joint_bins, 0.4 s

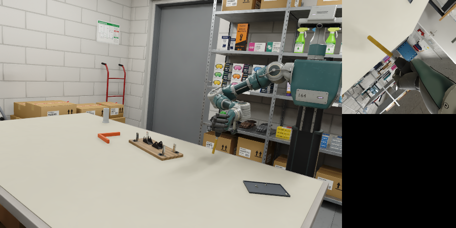R joints 11 61 -39 128 -26 -62 -18, 526 -295 201, 69 -73 -2, 69 66 -30, 0, tips 35 65 102, 20 39 66, 5 37 67, -10 33 62, -22 32 60. Torso joints 701. Base. Camera 1482 225 420, -79 -58 -18, -60 79 9

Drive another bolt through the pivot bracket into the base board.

137 102 112 131 125 143 113 1 128 128 128 128 128 128 128 128 128 128 128 128 128 128 128 128 128 128 128
